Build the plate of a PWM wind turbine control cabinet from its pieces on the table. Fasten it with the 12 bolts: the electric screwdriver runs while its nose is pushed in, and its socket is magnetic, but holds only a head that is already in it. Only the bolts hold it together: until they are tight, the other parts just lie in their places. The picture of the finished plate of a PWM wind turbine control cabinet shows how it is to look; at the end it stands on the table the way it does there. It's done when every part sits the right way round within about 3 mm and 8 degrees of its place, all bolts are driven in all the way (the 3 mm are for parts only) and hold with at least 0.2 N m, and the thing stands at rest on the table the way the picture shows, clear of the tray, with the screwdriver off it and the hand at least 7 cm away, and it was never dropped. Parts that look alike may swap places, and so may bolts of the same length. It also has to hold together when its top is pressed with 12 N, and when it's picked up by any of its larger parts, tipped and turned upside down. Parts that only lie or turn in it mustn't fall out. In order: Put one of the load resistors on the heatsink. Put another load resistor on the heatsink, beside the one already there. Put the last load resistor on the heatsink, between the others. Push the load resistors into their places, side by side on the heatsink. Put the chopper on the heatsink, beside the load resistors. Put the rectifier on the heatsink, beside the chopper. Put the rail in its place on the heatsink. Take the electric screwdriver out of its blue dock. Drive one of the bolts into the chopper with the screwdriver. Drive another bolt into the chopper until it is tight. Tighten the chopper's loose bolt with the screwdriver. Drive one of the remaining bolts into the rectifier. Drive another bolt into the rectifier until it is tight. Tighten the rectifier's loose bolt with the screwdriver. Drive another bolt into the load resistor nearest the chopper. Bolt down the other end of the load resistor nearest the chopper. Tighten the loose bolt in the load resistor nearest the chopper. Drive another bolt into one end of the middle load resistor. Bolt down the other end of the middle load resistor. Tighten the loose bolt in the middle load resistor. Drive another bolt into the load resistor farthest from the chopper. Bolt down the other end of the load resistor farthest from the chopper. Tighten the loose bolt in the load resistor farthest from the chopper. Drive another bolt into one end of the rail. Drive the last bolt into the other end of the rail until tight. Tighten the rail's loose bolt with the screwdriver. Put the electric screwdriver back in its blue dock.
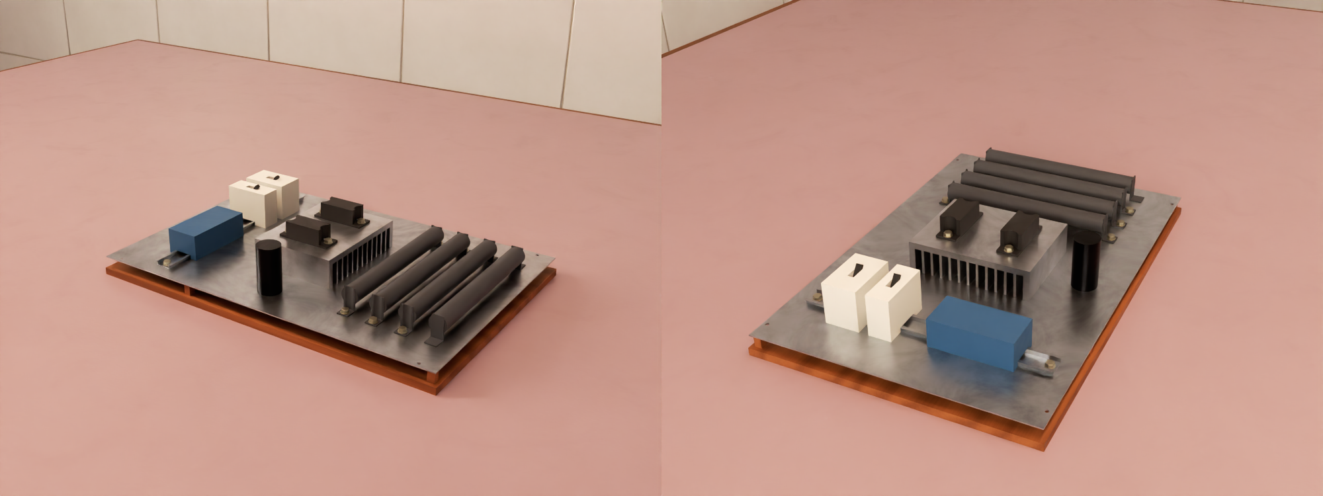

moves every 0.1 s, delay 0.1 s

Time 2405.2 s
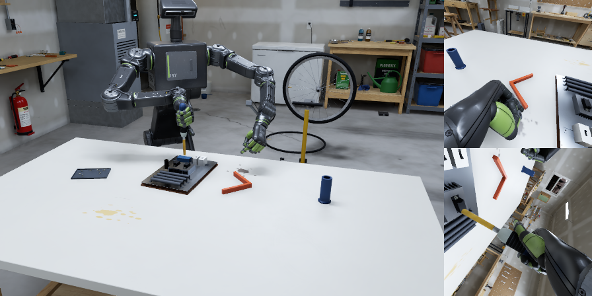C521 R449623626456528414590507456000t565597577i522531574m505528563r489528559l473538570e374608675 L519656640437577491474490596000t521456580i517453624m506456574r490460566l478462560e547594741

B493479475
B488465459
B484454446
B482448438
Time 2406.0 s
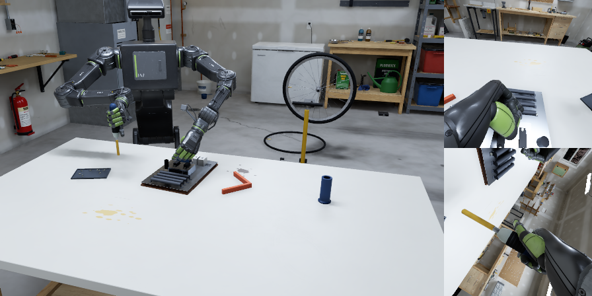C521 R369624628434528430574507433000t565597577i522531574m505528563r489528559l473538570e316608694 L441656622437577509502489599000t521456580i517453624m506456574r490460566l478462560e501594713

B491475470
B496489487
hold
hold
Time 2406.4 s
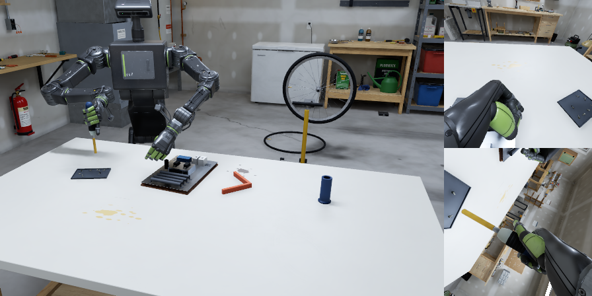C521 R349623633429528435569507428000t565597577i522531574m505528563r489528559l473538570e297608705 L420655622438577514509490599000t521456580i517453624m506456574r490460566l478462560e483594707

hold
hold
hold
hold
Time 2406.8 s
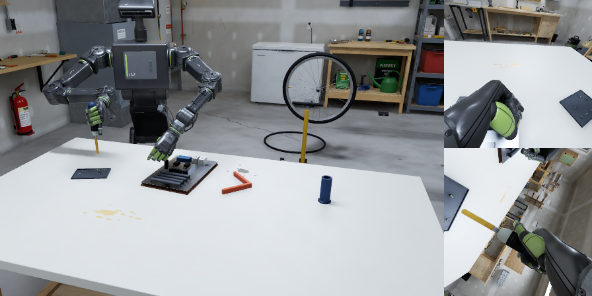C521 R351623633429528435569507428000t565597577i522531574m505528563r489528559l473538570e297608705 L421656622438577514509489599000t521456580i517453624m506456574r490460566l478462560e483594707

hold
hold
hold
hold
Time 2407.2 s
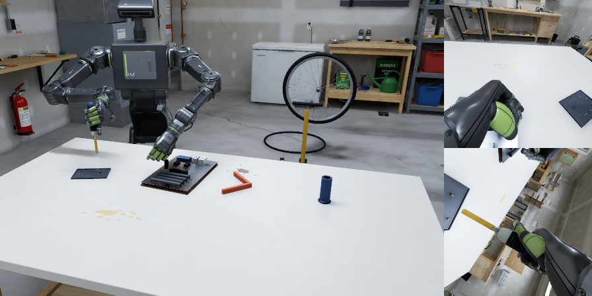C521 R350623633429528435569507428000t565597577i522531574m505528563r489528559l473538570e297608705 L421656622438577514509490599000t521456580i517453624m506456574r490460566l478462560e483594707

hold
hold
hold
hold
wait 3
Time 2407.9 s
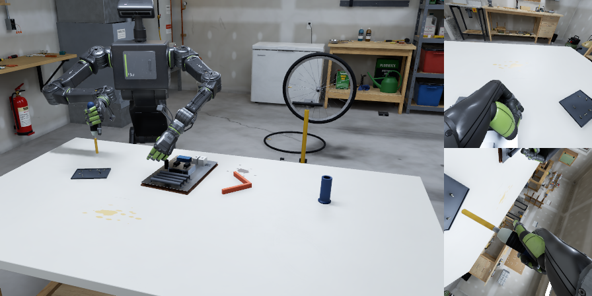C521 R350623633429528435569507428000t565597577i522531574m505528563r489528559l473538570e297608705 L421656622438577514509490599000t521456580i517453624m506456574r490460566l478462560e483594707

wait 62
R499500501
R498507501500502500500
R497516501500504500500
R498522501500504500500
R497524500500505500500
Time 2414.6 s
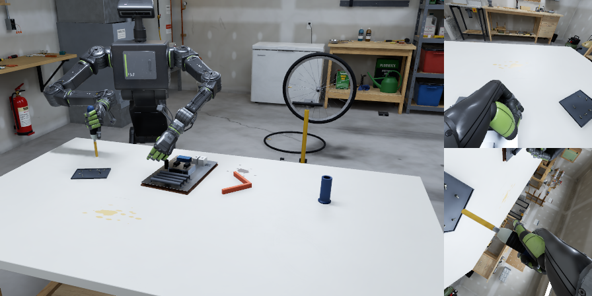C521 R349629633427527438566507425000t565597577i522531574m505528563r489528559l473538570e298610705 L421656622438577514509490599000t521456580i517453624m506456574r490460566l478462560e483594707

R497523501500504499500
R498518501500503499500
R499509501
hold
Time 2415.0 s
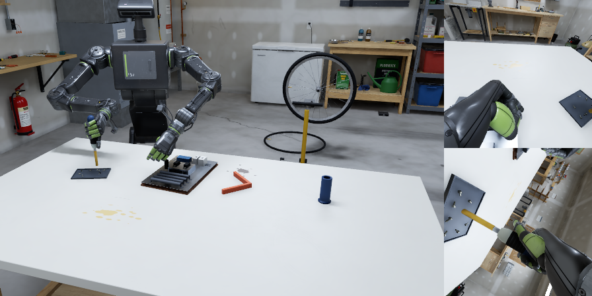C521 R348638633423527442562507422000t565597577i522531574m505528563r489528559l473538570e301615707 L421656622438577514509490599000t521456580i517453624m506456574r490460566l478462560e483594707

hold
hold
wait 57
R500501502
R501504502500500500500
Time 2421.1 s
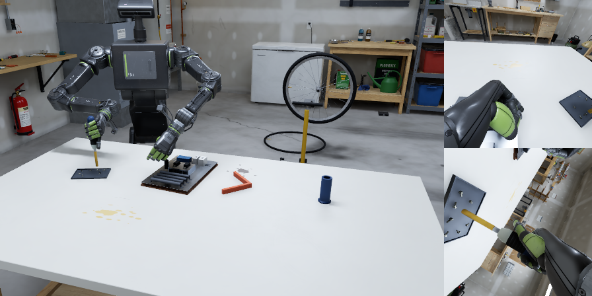C521 R348638633423527442562507422000t565597577i522531574m505528563r489528559l473538570e301615707 L421656622438577514509490599000t521456580i517453624m506456574r490460566l478462560e483594707

R501506502
R501506502499500500500
R500505502
R500503502
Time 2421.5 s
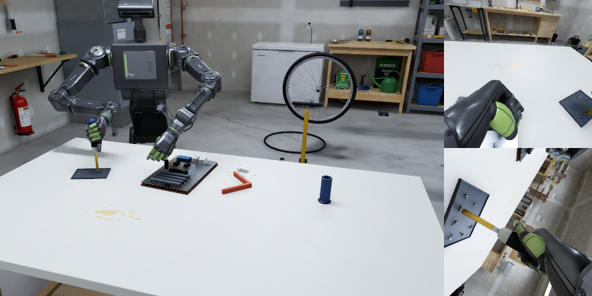C521 R349641633423526442562507422000t565597577i522531574m505528563r489528559l473538570e302616708 L421656622438577514509490599000t521456580i517453624m506456574r490460566l478462560e483594707

R500501502
R500501501
hold
hold
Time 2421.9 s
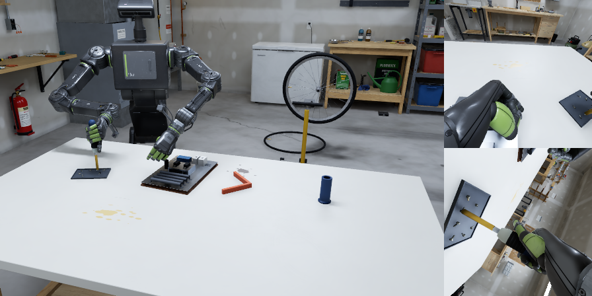C521 R349642633423526442562507422000t565597577i522531574m505528563r489528559l473538570e302617708 L421656622438577514509490599000t521456580i517453624m506456574r490460566l478462560e483594707

R501499501
R503499500500501500500
R507499497500504500500e514500492
R511499494500507500500
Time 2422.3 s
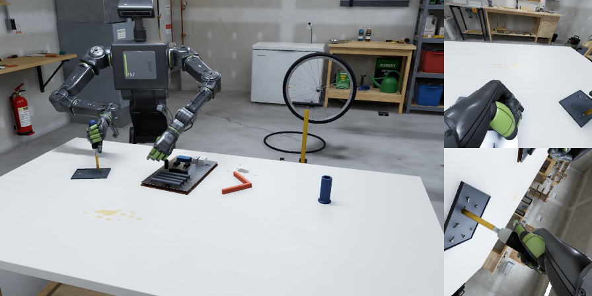C521 R350642633423526443561507421000t565597577i522531574m505528563r489528559l473538570e303617708 L421656622438577514509490599000t521456580i517453624m506456574r490460566l478462560e483594707

R514499491500508500500
R514499488500509500500
R511499485500510500500
R508498483500510500500
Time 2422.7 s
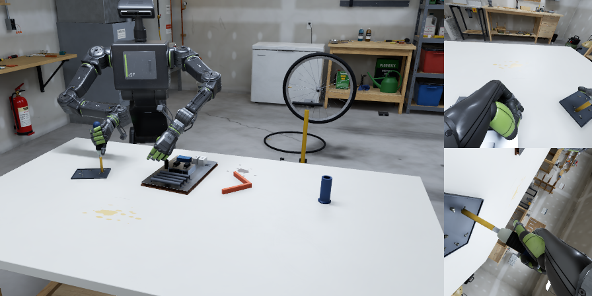C521 R355643628416527453550507414000t565597577i522531574m505528563r489528559l473538570e314618703 L421656622438577514509490599000t521456580i517453624m506456574r490460566l478462560e483594707

R505498483499508500500
R503499486499507500500
R502499490500505499500
R502499494500503499500
